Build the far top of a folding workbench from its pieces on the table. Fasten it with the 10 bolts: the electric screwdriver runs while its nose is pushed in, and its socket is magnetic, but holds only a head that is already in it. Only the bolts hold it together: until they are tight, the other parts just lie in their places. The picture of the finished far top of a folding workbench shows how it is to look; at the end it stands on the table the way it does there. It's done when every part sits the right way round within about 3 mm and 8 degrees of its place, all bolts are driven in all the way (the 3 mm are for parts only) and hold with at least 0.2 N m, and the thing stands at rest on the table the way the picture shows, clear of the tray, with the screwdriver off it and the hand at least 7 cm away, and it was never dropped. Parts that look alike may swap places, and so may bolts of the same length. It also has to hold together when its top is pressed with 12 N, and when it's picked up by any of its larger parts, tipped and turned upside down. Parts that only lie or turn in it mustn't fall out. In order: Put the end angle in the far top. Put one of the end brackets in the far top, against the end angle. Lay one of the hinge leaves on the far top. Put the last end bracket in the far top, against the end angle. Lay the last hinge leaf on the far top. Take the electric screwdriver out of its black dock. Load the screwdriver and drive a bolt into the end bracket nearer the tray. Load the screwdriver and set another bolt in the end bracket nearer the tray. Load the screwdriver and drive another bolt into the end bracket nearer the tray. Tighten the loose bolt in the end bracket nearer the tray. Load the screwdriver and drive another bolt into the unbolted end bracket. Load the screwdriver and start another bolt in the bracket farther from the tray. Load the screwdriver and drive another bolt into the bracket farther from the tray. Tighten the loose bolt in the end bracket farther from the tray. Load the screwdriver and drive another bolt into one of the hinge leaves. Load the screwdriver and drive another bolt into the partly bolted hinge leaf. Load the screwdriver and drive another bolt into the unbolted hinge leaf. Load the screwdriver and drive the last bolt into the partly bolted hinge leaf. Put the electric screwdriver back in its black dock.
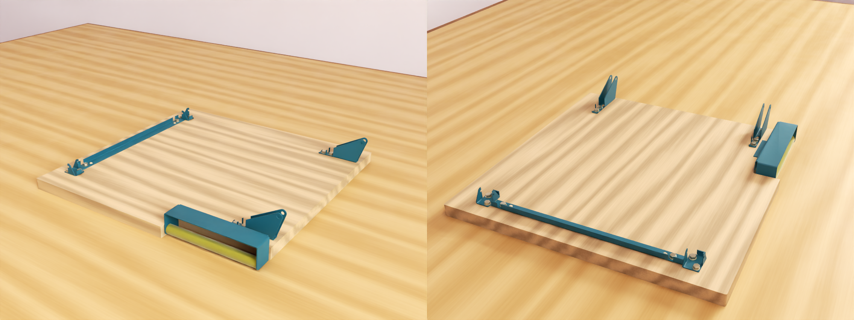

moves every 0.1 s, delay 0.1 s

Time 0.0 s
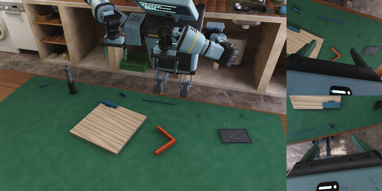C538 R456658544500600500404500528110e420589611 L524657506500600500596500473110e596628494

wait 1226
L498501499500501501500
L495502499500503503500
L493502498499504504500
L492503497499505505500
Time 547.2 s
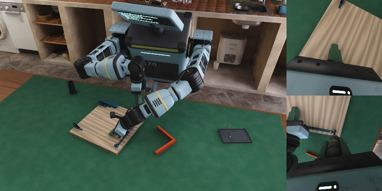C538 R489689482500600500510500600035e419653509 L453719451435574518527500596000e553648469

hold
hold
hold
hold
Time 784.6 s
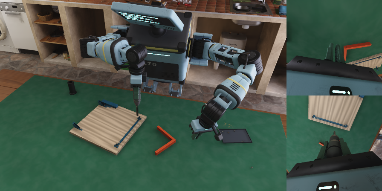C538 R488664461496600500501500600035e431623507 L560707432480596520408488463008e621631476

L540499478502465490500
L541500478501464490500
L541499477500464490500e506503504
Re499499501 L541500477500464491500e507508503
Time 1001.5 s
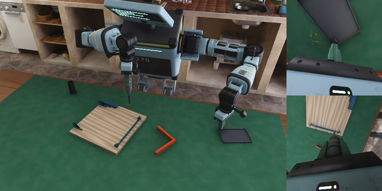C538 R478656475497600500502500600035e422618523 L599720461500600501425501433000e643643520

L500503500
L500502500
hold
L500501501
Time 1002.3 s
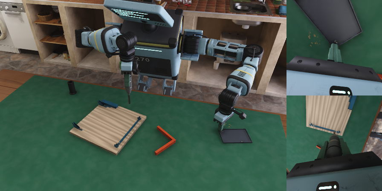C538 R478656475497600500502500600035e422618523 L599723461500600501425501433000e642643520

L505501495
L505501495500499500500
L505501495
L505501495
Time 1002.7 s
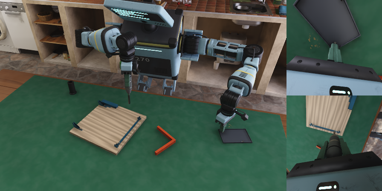C538 R478656475497600500502500600035e422618523 L601723459500600501426501433000e642643519

L505501495
L504502496
L504502496
L504502497
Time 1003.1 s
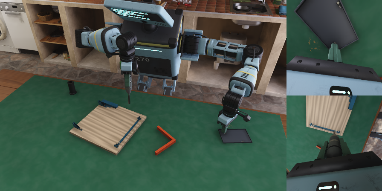C538 R478656475497600500502500600035e422618523 L603723457500600501426501433000e642643519

L503502498
L502502499
hold
L501499500
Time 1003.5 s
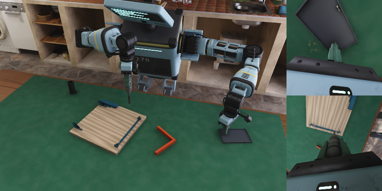C538 R478656475497600500502500600035e422618523 L604723456500600501426501433000e641643518

L501495500500500500514
L500491501500500500510
L499489502
L499491501
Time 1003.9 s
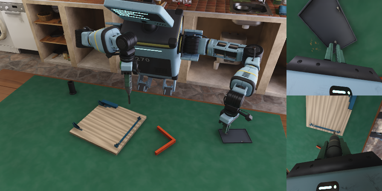C538 R478656475497600500502500600035e422618523 L604720457500600501426501433010e642643519

L499495501
hold
hold
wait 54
L500500500500500500503
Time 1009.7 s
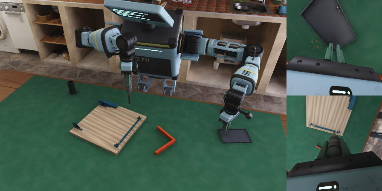C538 R478656475497600500502500600035e422618523 L604718457500600501426501433010e642643520

L500500500500499500500
L499500500500497500495
L499500499500494500500
L499501499500491500500
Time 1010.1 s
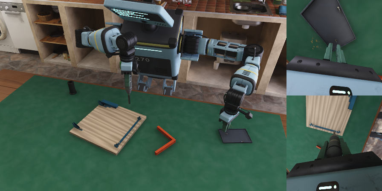C538 R478656475497600500502500600035e422618523 L603718457500600501427501431012e642643520

L500502499499487500500
L500502498499484500500
L499502498500483500500
L499503498500483500500
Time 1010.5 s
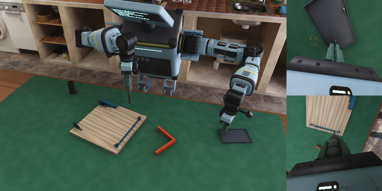C538 R478656475497600500502500600035e422618523 L603719456500600501442500419006e642643519

L499504498500483499500
L500503498500484499500
L500503498499487500500
L500504499499490500500
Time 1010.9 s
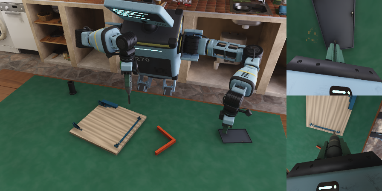C538 R478656475497600500502500600035e422618523 L603721455501600501465501406006e641643518

L500505500500493500500
L500505500500495500500
L500504500
L499503500
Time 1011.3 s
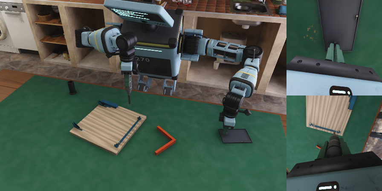C538 R478656475497600500502500600035e422618523 L603723455500600500476500403006e641644517

L499502500
L500502500
L500502500
hold
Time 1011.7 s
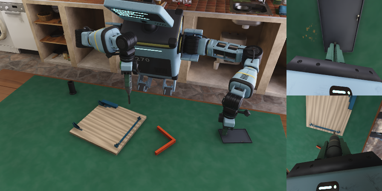C538 R478656475497600500502500600035e422618523 L603724455501600500477500403006e641644517

hold
L500501500500500500494
hold
hold
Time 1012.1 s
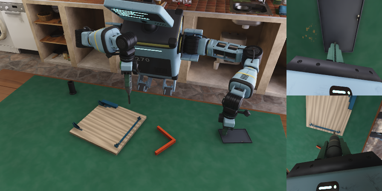C538 R478656475497600500502500600035e422618523 L603724455501600500476500403002e641644517

L500499500
L499495500
L499488499
L500483499
L500485500
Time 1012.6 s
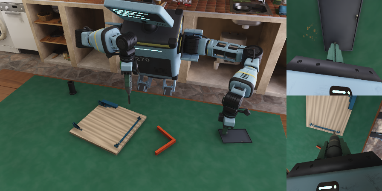C538 R478656475497600500502500600035e422618523 L602721455501600500477500403002e641643517

L500489501
hold
L500498500
hold
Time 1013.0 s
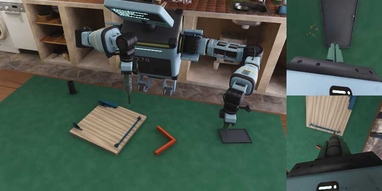C538 R478656475497600500502500600035e422618523 L602716455500600500477500403002e642643518

L500500500
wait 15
L500499500
R500499500500501500500 L500495500
R500499500500503500500 L499490501500501501500
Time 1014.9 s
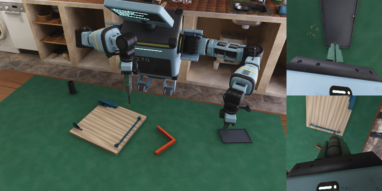C538 R478656475497600500502500600035e422618523 L602716455501600500477500403002e642643518

R499499500500505500500 L494487502501505502500
R499499501500507500500 L487487502501511504500
R500499501500509500500 L476491503501519508500
R500499500500510500500 L467495504501526511500
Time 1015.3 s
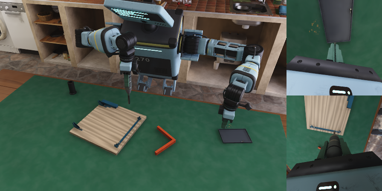C538 R478656475497600501511500599035e422618523 L598711455496600501464499407002e642642519

R500498500500511500500 L460495505500530513500
R500498501500512500500 L456494507498532515500
R500499501500511500500 L456495507496533516500
R500499501500509500500 L457497506495533517500e492498490
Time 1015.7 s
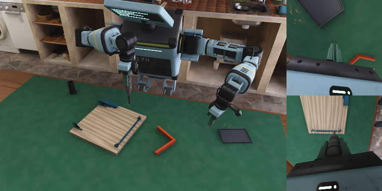C538 R478656475497600501530500595035e422617524 L578708458475596507423484438002e639642514

R500499500500507500500 L457496507493533517500
R501499500500506500500 L457495508491532518500
R501499500500504500500 L459495508490531518500
R501498500500502500500 L459492506488530519500
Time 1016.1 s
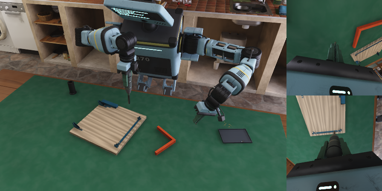C538 R478656475497600502538500593035e422616524 L561707461457589512411460478002e636642511

L458493505486529519500
L457494506485528519500e489505488
L458494507484527520500
L458493508482526520500
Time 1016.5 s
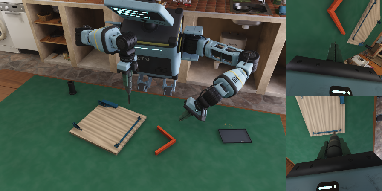C538 R478656475497600502539500592035e422616524 L542704464440578517427437527002e632645506

L458494507480524521500
L458493505479523521500
L458494505478521521500e485515487
L457494506477520522500
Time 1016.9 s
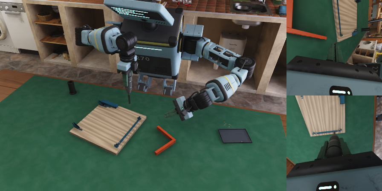C538 R478656475497600502539500592035e422616524 L523701466425562521466435568002e626651500

L458491507476519522500
L460490507476517522500
L461492507475515522500
L461493507474513522500
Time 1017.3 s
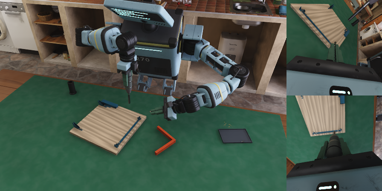C538 R478656475497600502539500592035e422616524 L505697469414543525507461592002e618660495

L461494507476510520500
L462496507481507517500e476523493
L467500507488504510500
L473503507495502504500
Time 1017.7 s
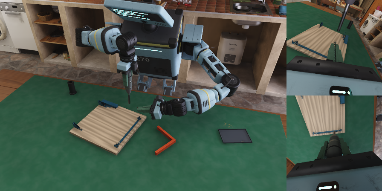C538 R478656475497600502539499592035e422617524 L487695472407527526526496596002e608672492

L482503506
L491503504
hold
hold
